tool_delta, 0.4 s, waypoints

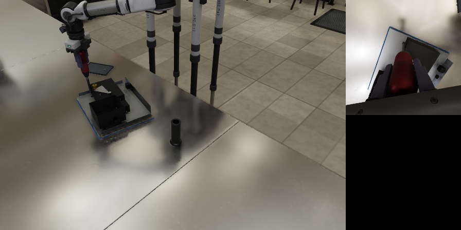R -394 652 1137, 1 100 2, 39 -3 92, 35. Base. Camera 856, 0 64 77, 100 0 0

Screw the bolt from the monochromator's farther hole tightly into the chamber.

R499501484500500500490 B500500500
